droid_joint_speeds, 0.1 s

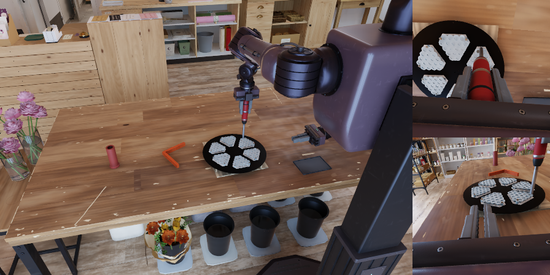R joints 42 32 -99 55 7 62 -136, 451 -45 876, 0 99 -13, 100 0 0, 8. L joints 89 9 -126 48 -60 23 -44, 619 150 956, 0 0 -100, 0 -100 0, 29. Torso joints 875. Base. Camera -520 563 1644, 80 -16 -58, -20 -98 -1

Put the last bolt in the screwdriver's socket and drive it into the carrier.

[0.00, 0.00, 0.00, 0.00, 0.00, 0.00, 0.00, 0.92, 0.00, 0.00, 0.00, 0.00, 0.00, 0.00, 0.00, 1.00, 0.000, 0.000, 0.000, 0.00]
